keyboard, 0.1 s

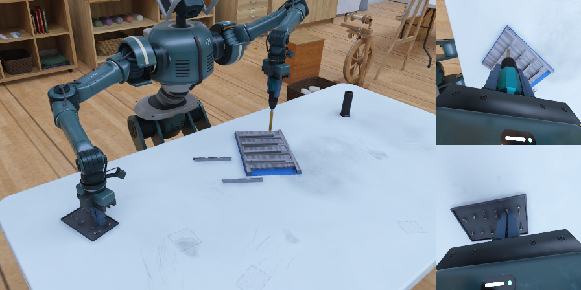R -326 800 912, 0 100 0, 83 0 -56, 2. L 231 604 1453, 1 100 0, 52 -1 -85, 33. Base. Camera 1575, 1 50 86, 100 -3 0

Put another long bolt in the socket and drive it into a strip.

R> x2 L> x33
